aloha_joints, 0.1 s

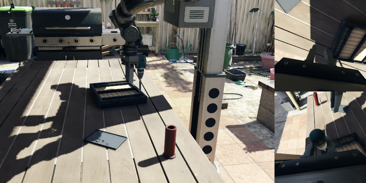R joints 62 16 -104 119 -26 -27 -114, 296 106 201, -8 76 -64, 99 11 1, 36. L joints 85 44 -113 129 -71 -19 7, 368 281 181, 0 0 -100, 25 -97 0, 28. Torso joints 858. Base. Camera 453 1439 543, -10 -93 -34, -99 10 2
[1.483, 0.761, -1.977, 2.246, -1.234, -0.333, 0.122, 0.26, 1.085, 0.286, -1.809, 2.078, -0.462, -0.465, -1.983, 0.33, 0.858, 0.000, 0.000, 0.000]

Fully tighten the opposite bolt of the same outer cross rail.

[1.484, 0.760, -1.977, 2.247, -1.235, -0.333, 0.124, 0.26, 1.090, 0.283, -1.810, 2.079, -0.471, -0.467, -1.973, 0.00, 0.858, 0.000, 0.000, 0.000]
